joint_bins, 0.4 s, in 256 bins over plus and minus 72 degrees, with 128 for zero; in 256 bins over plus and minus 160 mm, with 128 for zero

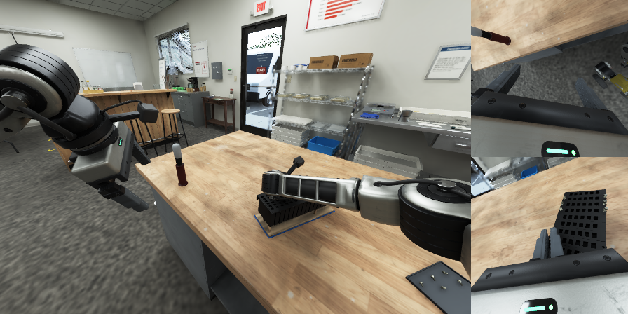R joints 88 2 -112 63 -147 78 111, 667 -78 124, 79 -41 -46, -49 -87 -7, 6. L joints 96 77 -60 135 -84 101 -2, 347 281 289, 42 0 -91, -78 -51 -36, 108. Torso joints 341. Base. Camera 129 22 484, 87 22 -45, 24 -97 0

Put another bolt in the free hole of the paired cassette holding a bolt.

128 128 128 128 128 128 128 49 128 128 128 128 128 128 128 250 128 128 128 128
